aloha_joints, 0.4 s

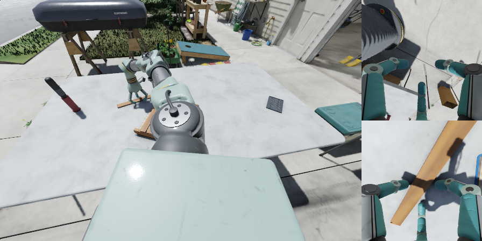R joints 80 73 -109 45 -94 80 5, 386 -716 774, 0 0 -100, -53 85 0, 60, tips 0 -38 139, 32 19 139, -33 19 140. L joints 118 59 -105 108 -113 116 84, 442 328 1031, 0 0 -100, 26 97 0, 60, tips 0 38 139, 33 -19 140, -32 -19 139. Torso joints 319. Base. Head -85 50. Camera 31 -78 1349, 5 -63 -77, -100 -9 0
[2.063, 1.032, -1.828, 1.889, -1.964, 2.029, 1.468, 0.42, 0.000, 0.038, 0.139, 0.033, -0.019, 0.140, -0.032, -0.019, 0.139, 1.392, 1.268, -1.904, 0.790, -1.635, 1.390, 0.079, 0.42, 0.000, -0.038, 0.139, 0.032, 0.019, 0.139, -0.033, 0.019, 0.140, 0.319, 0.000, 0.000, 0.000, -1.485, 0.881]

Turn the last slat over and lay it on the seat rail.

[2.064, 1.032, -1.828, 1.889, -1.964, 2.029, 1.468, 0.42, 0.000, 0.038, 0.139, 0.033, -0.019, 0.140, -0.033, -0.019, 0.140, 1.373, 1.262, -1.900, 0.784, -1.621, 1.375, 0.080, 0.42, 0.000, -0.038, 0.139, 0.032, 0.019, 0.139, -0.033, 0.019, 0.139, 0.319, 0.000, 0.000, 0.000, -1.485, 0.881]
